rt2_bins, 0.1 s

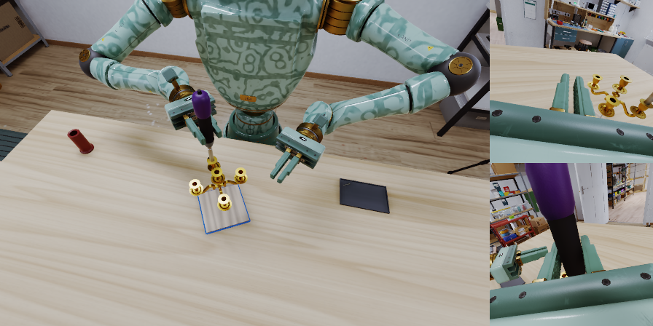R 497 -19 288, 72 70 0, 70 -72 0, 29. L 523 146 215, 90 -42 -10, -42 -91 0, 9. Base. Camera 827 130 690, -56 -12 -82, -21 98 0

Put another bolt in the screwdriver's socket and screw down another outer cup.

0 128 128 128 128 128 128 252 128 128 128 128 128 128 233 128 128 128
